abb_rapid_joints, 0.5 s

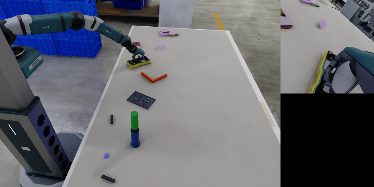R joints 48 87 43 14 16, 581 -545 773, 13 10 -99, 49 -87 -3, 0, tips 18 38 106, 19 50 107, 7 44 67. Torso joints 710. Base. Camera -670 -730 1551, 74 10 -66, 13 -99 0
MoveAbsJ [48.2,86.5,43.2,13.9,16.0], vmax, fine, tool0;
g_MoveTo 0.0;
Set_thumb [17.6,37.7,105.9];
Set_index [19.4,50.5,106.7];
Set_middle [6.7,44.3,66.7];
Set_torso [710.3];
Set_base [0.0,0.0,0.0];

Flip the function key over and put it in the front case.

MoveAbsJ [48.2,86.7,43.0,14.1,16.0], vmax, fine, tool0;
g_MoveTo 4.3;
Set_thumb [17.6,33.6,106.8];
Set_index [18.3,61.0,107.9];
Set_middle [6.7,43.7,71.9];
Set_base [-0.1,0.0,0.0];
